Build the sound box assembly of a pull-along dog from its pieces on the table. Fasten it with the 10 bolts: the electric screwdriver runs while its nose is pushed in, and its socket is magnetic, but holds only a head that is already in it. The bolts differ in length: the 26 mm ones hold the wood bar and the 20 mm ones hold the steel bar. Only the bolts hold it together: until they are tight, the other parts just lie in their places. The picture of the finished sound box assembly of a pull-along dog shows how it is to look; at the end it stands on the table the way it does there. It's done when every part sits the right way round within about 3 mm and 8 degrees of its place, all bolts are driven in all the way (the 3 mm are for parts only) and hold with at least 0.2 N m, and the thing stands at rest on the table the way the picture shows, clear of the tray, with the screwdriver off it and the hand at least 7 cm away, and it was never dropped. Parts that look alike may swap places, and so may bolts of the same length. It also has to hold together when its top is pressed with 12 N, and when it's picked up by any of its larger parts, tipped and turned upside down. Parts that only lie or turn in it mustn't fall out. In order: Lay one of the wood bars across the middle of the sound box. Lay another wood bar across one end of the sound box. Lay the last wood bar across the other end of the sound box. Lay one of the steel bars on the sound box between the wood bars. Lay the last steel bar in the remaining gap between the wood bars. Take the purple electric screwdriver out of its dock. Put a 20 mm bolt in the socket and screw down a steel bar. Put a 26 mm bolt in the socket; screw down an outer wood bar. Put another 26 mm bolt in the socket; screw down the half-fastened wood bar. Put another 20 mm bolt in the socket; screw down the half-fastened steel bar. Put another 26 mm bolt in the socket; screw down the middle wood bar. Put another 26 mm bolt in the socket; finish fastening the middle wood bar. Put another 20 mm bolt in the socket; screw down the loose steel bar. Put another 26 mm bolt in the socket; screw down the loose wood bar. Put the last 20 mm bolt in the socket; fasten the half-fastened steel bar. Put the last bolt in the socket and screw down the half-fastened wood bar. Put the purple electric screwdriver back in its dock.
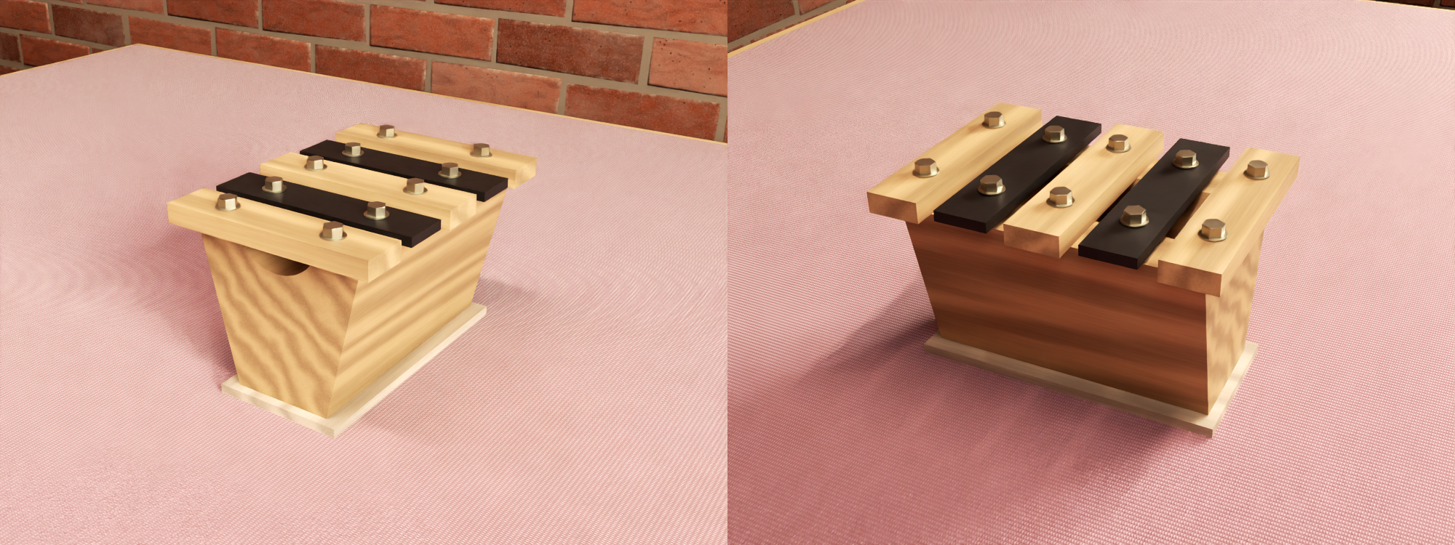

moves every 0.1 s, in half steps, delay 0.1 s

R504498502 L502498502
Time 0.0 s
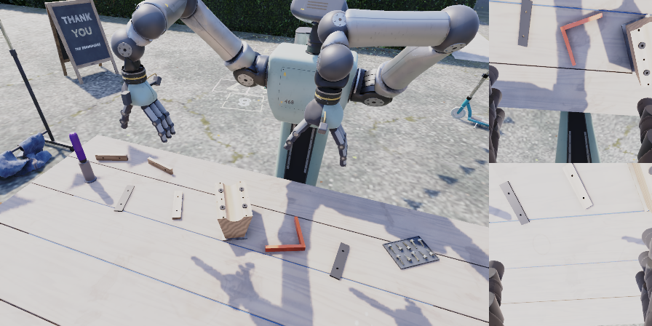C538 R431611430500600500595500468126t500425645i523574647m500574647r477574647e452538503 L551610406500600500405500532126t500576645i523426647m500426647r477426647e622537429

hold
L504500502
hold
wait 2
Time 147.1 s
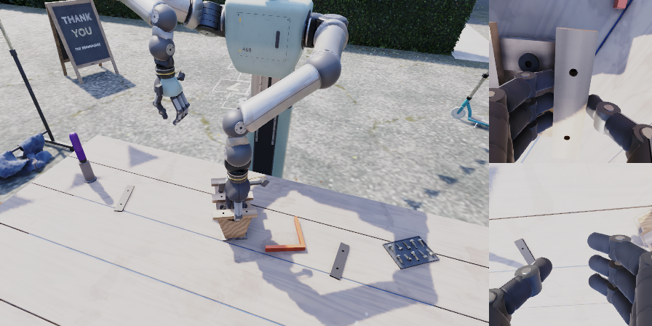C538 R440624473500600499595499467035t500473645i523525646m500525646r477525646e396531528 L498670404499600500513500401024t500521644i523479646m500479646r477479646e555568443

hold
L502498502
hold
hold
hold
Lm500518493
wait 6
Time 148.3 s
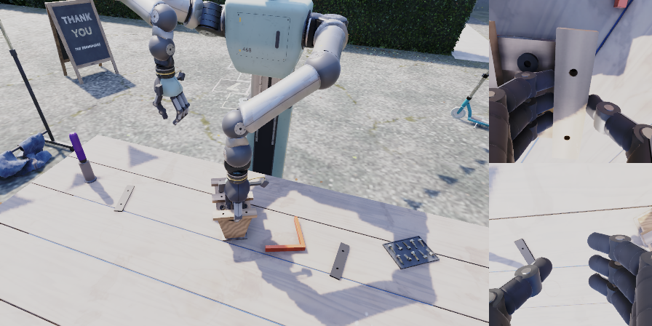C538 R440624473500600499595499468035t500473645i523525646m500525646r477525646e396531528 L498671404499600500513500401024t500521644i523479646m500479646r477479646e555568443

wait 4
L502500502
L502502502500500498500
L502504502
hold
L504504502i500518494
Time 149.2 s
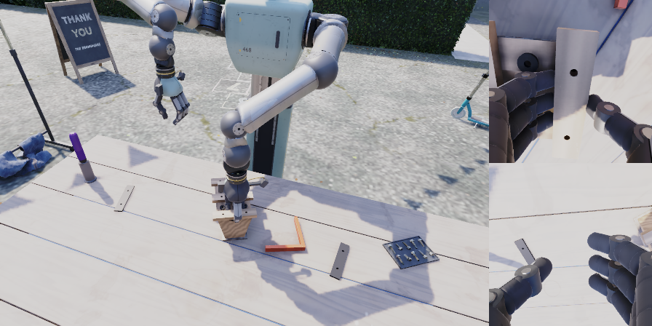C538 R440624473500600499595499468035t500473645i523525646m500525646r477525646e396531528 L498671404500600500513500401024t500521644i523480646m500480646r477479646e554569444

L506504502
hold
L504502504
L502502502
hold
L502502500
L504502498500500502500
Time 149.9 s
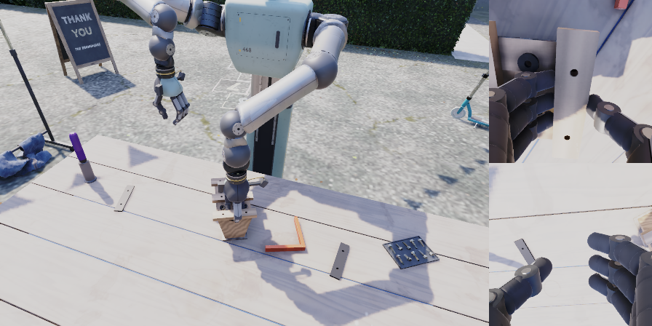C538 R440624473500600499595499468035t500473645i523525646m500525646r477525646e396531528 L498671405501600500513500401024t500522644i523480646m500480646r477479646e553569444

L504502500
hold
hold
hold
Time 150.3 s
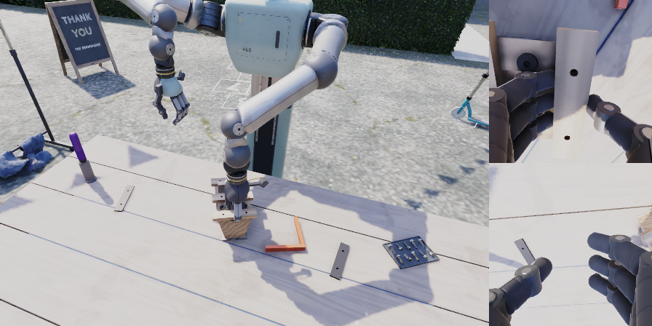C538 R440624473500600499595499467035t500473645i523525646m500525646r477525646e396531528 L498671404500600501513501401024t500521644i523480646m500480646r477479646e553569444

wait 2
Le502530500
hold
L504502502
hold
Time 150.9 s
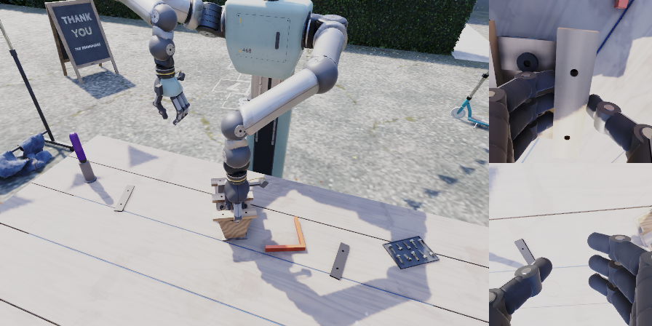C538 R440624473500600499595499468035t500473645i523525646m500525646r477525646e396531528 L498671404500600501513501401024t500522644i523480646m500480646r477479646e554572444

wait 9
L504500504
L504498504
hold
L504500502
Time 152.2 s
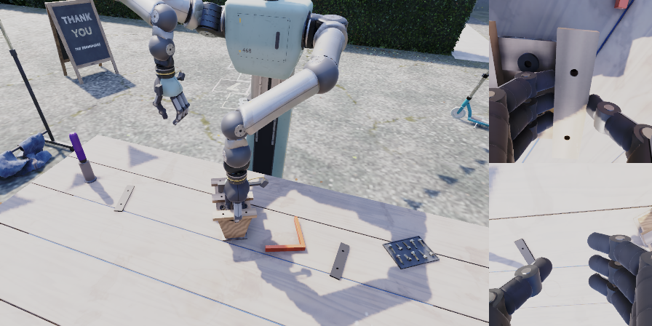C538 R440624473500600499595499468035t500473645i523525646m500525646r477525646e396531528 L498671404500600500513500401024t500522644i523480646m500480646r477479646e555572444

hold
L506502504
hold
L502502504
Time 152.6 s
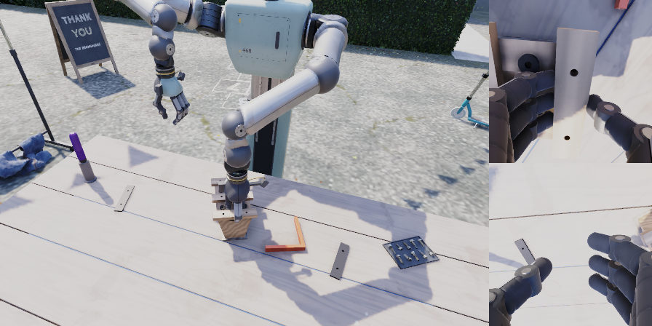C538 R439624473500600499595499468035t500473645i523525646m500525646r477525646e396531528 L498671405500600500513500401024t500522644i523480646m500480646r477479646e555572444

hold
L500502502
L500502500
L502502500
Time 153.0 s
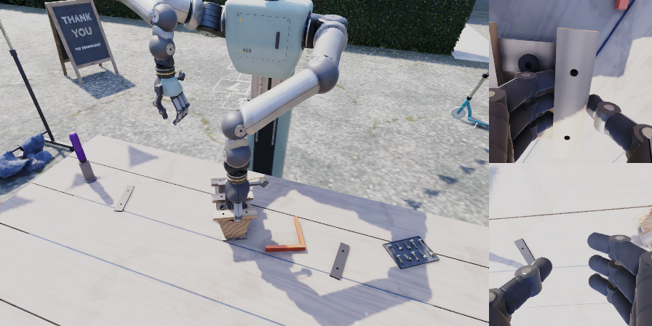C538 R440624473500600499595499468035t500473645i523525646m500525646r477525646e396531528 L498671405500600501513501401024t500522644i523480646m500480646r477479646e555572444

hold
L504500502
hold
hold
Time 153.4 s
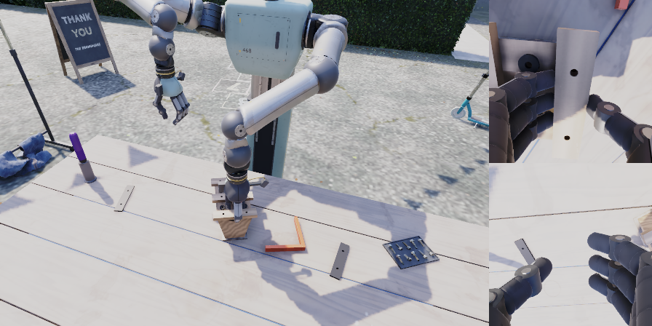C538 R439624473500600499595499467035t500473645i523525646m500525646r477525646e396531528 L498671405500600501513501401024t500522644i523480646m500480646r477479646e555572444

hold
hold
L502502502e496526504
hold
hold
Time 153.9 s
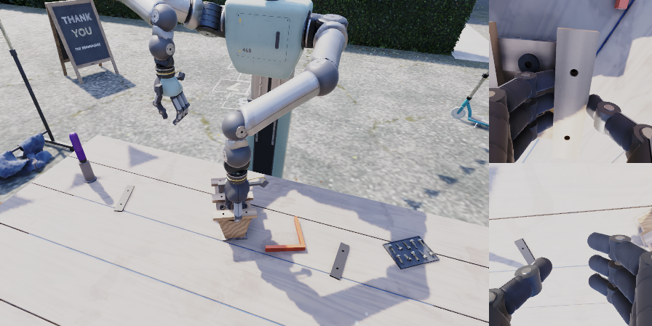C538 R440623473500600499595499468035t500473645i523525646m500525646r477525646e396531528 L498671405500600501513501401024t500522644i523480646m500480646r477479646e555574444

Li500517495
hold
hold
Lr500518493
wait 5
Lt500476490i500514496m500514495r500515495
Lt500491497i500505499m500506498r500506498
Lt500501500i500500501m500499500r500499500
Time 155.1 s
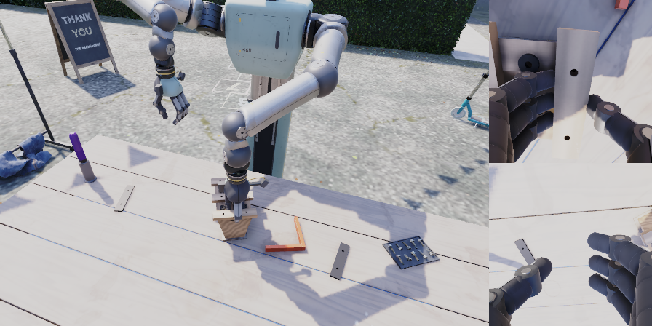C538 R440624473500600499595499468035t500473645i523525646m500525646r477525646e396531528 L498671405500600501513501401024t500522644i523480646m500480646r477479646e555575444

Li500499500
Lm500499500r500499500
Lt500499499i500498500m500499500r500499500
Lt500501500i500496501m500497500r500497500
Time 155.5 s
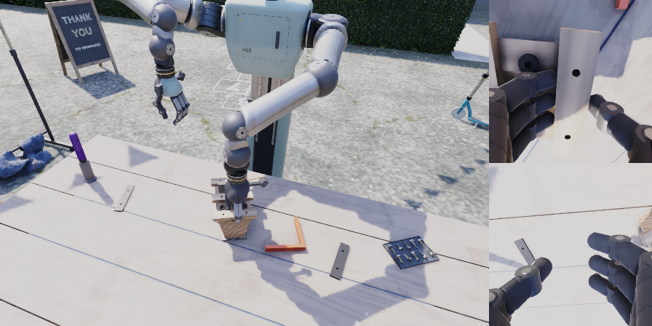C538 R440624473500600499595499468035t500473645i523525646m500525646r477525646e396531528 L498671405500600501513501401029t500525645i523480645m500478646r477478646e555575444

Lt500506500i500490501m500493500r500493500
Lt500508500i500488501
Lt500506500i500486502m500495501
Lt500503500i500488502
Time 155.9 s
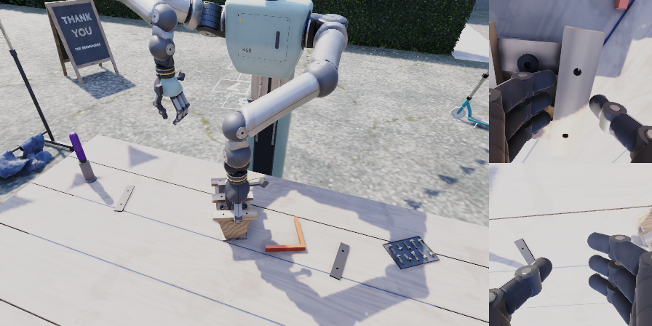C538 R440624473500600499595499468035t500473645i523525646m500525646r477525646e396531528 L498671404500600501513501401038t500529645i523476645m500473646r477473646e555575444

Li500489502
Li500490502m500499500r500499501
Li500489502
hold
Li500489502
L502500504
L502498504i500489503e494492500
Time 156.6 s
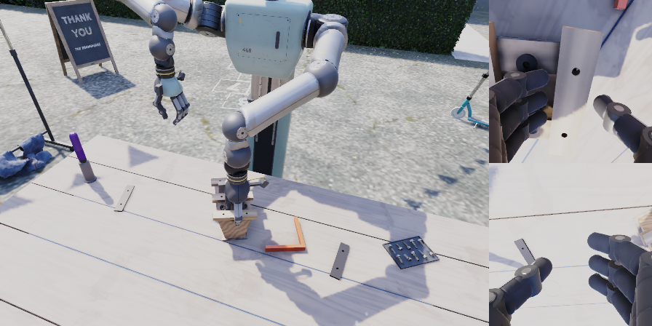C538 R440624473500600499595499468035t500473645i523525646m500525646r477525646e396531528 L498671404500600500513500401044t500532645i523471646m500470647r477470647e555574444

L502496506
L504486506
L506474506t500502500i500488501m500499500r500499500e502476498
L516460507t500505500i500486500m500495500r500495500e514458495
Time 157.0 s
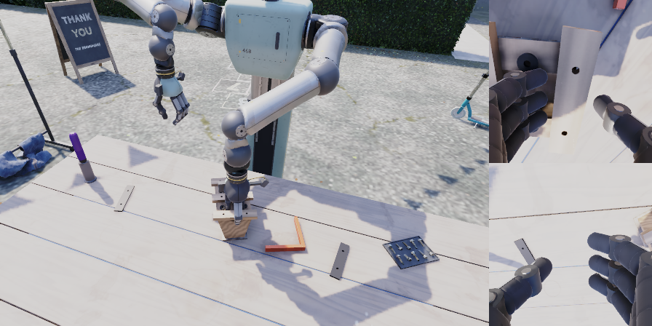C538 R439624473500600499595499467035t500473645i523525646m500525646r477525646e396531528 L498670404500600500513500401044t500532645i523468648m500470647r477470647e556572443

Re502504496 L526450505t500508500i500495499m500492500r500492500
L534452508i500502499e536462492
Re502506498 L534456508i500505499
L524466503e518464499
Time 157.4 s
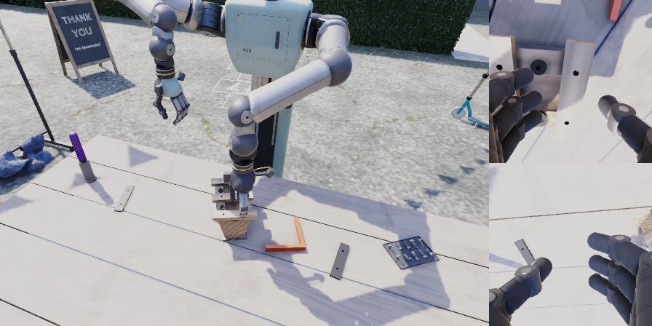C538 R440624473500600500595499467035t500473645i523525646m500525646r477525646e395531528 L503661406500600500513500401056t500537645i523458647m500464647r477464647e563564441

L518484505
hold
L504496502
hold
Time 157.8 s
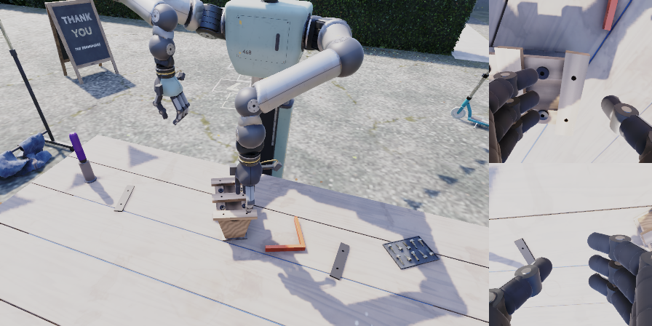C538 R440623473500600499595499468035t500473645i523525646m500525646r477525646e396532529 L506656406500600500513500401059t500539645i523462647m500462647r477462647e567558441

hold
hold
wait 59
L502500502t500499500i500501500m500501500r500502500
L496504502t500495500i500505500m500505500r500505500
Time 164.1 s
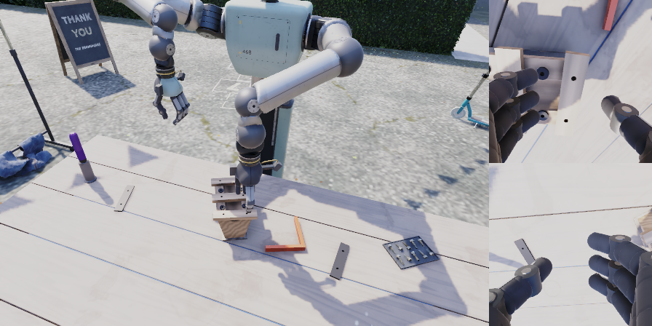C538 R440624473500600499595499468035t500473645i523525646m500525646r477525646e396532529 L506656406500600500513500401059t500539645i523462647m500462647r477462647e567558441

L490510500500502500500
L482518497500504500500t500495500i500505500m500505500r500505500
L476524497500506500500i500502500m500501500r500502500
L474530499498506500500t500489498i500506499m500506499r500506499
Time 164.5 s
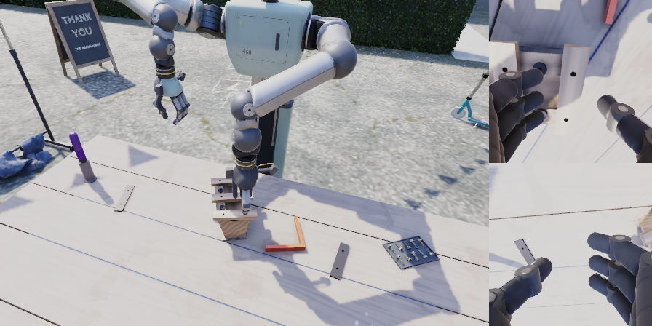C538 R440624473500600499595500468035t500473645i523525646m500525646r477525646e396532529 L503659405500600500511500401050t500535645i523466647m500467647r477467647e563560442

L474530499498506500500t500482496i500510498m500510498r500510498
L482530501t500482496i500510498m500510498r500510498
L488528501500504502500t500506502i500498501m500498501r500497501
L496524502
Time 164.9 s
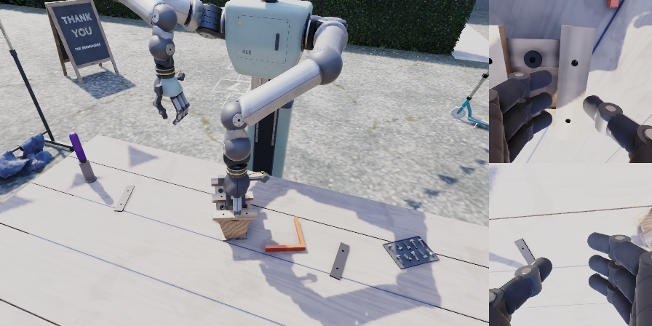C538 R439624473500600499595499468035t500473645i523525646m500525646r477525646e396532529 L498666404500600500507500400026t500520642i523475645m500476645r477476645e556565443

L500520504t500512503i500494501
L502516502m500497500r500497500
L502512500
L502506500m500499500
